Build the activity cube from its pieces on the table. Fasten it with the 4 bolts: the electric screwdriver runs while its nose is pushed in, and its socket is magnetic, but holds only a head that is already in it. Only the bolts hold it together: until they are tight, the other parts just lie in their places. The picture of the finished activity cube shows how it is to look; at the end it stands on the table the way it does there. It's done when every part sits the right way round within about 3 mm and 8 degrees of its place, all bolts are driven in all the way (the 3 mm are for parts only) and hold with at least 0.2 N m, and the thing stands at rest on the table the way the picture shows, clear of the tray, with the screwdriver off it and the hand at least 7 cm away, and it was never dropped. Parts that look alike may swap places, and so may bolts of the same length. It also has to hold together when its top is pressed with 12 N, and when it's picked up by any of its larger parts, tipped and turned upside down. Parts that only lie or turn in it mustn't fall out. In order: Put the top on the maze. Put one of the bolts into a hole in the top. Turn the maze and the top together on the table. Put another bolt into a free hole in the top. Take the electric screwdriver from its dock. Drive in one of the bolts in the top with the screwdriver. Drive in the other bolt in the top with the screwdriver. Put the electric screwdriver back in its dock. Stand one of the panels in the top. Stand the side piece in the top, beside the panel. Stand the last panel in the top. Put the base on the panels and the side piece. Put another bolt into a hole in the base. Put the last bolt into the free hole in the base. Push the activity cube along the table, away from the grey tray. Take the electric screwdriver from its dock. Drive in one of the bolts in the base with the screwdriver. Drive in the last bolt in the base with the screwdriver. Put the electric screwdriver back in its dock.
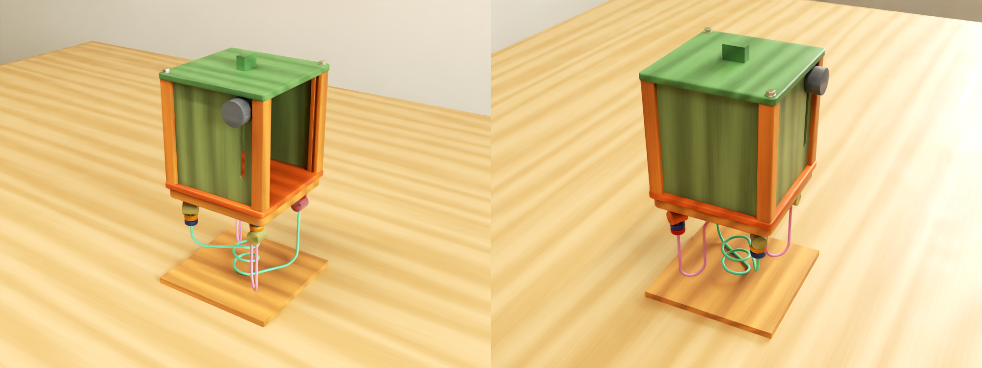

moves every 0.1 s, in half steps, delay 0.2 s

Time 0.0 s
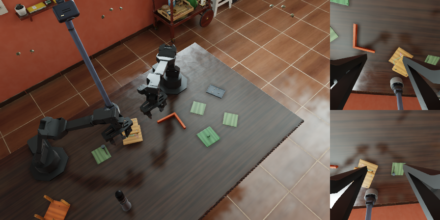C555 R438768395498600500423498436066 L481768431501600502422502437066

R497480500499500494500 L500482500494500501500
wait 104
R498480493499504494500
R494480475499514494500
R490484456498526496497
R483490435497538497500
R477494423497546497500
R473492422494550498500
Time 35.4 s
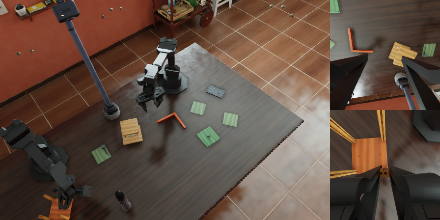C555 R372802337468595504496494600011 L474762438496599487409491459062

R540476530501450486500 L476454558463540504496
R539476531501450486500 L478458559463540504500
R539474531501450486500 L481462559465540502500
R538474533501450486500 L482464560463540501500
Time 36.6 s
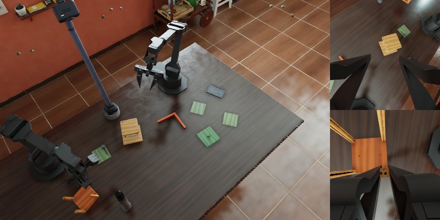C555 R388796351486599492423494563011 L467752464473582449405488529052

R546462535498450483500 L498494560460534499500
R547462538497450482500 L500498551463530498500
R548464539497448482500 L502498542467524499503
R547464540495448483500 L503498528477516500500
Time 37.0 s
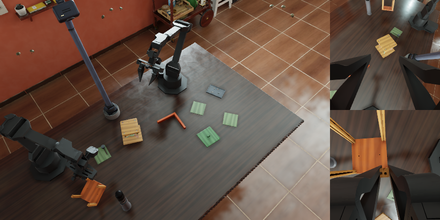C555 R394794357493599490408498540011 L466752474464571439412497548052

R545462539495450483500 L503496515486508502495
R544462541495450483500
R546460542495450483500 L500492503496502502500
R546460545495450483500
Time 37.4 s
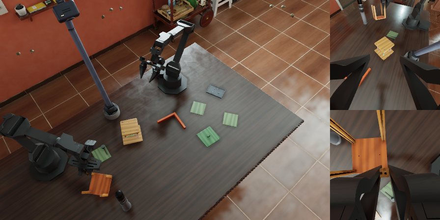C555 R399793363501599489401502513011 L467753478460565435417503555050

R548460546497450482500
R546464548495450483500
R546470548497450485500
R547470550496450486500
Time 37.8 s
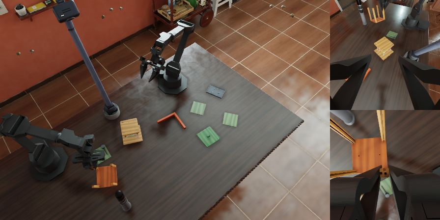C555 R405791370508599489401506485011 L467753478459564435417503556050

R548470552496450486500
R549470555496450486500
R547472556496448486500
R547470556494450485500
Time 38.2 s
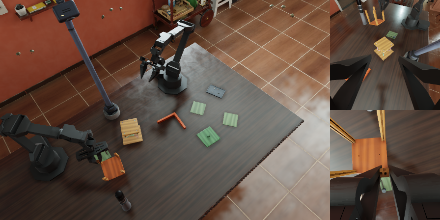C555 R410789376514599490408509462011 L467753478459564435417503556050

R546470558495450483500
R548470559495450483500
R546470560495450483500
R546468560494452485500
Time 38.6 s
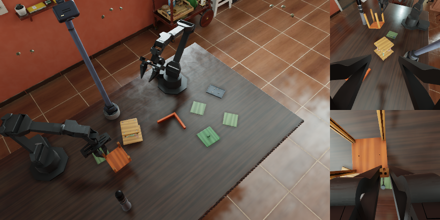C555 R416787385522597493425512435011 L467753478459564435417503556050

R545468562495452483500
R543466565494452482500
R542464569494450482500
R539464573494450482500
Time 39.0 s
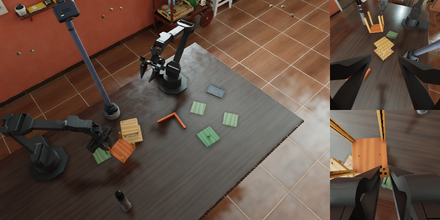C555 R422785394528596497446513417011 L467753478459564435417503556050

R536464573494450482500
R534464573494452482500
R534462573492452481500
R531462576494452479500
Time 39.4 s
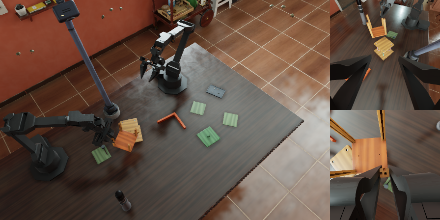C555 R426783405534594502471512405011 L467753478459564435417503556050

R528464577494452479500
R525466577494452479500
R527468575494454479500
R522484562495462483500
